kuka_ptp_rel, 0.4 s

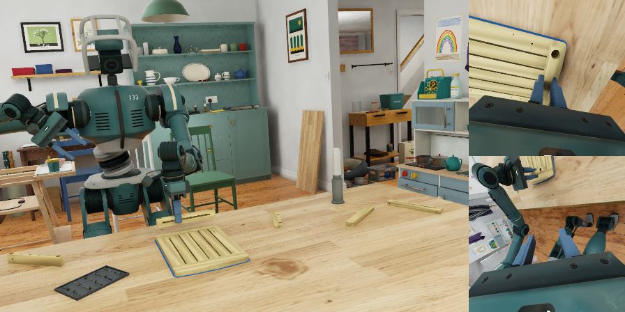R joints 74 72 -62 120 -57 70 45, 375 -171 293, 0 71 -71, 0 -71 -71, 48. L joints 45 -1 -26 69 18 -110 115, 543 89 64, 0 0 -100, -100 3 0, 13. Torso joints 376. Base. Camera 1765 -182 447, -92 36 -16, 37 92 -8

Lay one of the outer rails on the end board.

L: PTP_REL {A1 -0.58, A2 0.00, A3 -0.14, A4 -1.03, A5 -0.29, A6 1.53, A7 -0.29}
L: GRIP(0.0)
